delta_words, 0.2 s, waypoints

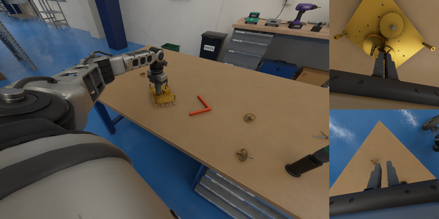R 649 320 -41, 0 100 0, -94 0 -35, 14. L -38 437 593, 2 100 1, 73 -1 -69, 4. Base. Head 42 45. Camera 511, 0 71 71, 100 0 0

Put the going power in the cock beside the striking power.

R right 0 L down 1 close 4 B500500500 E500500
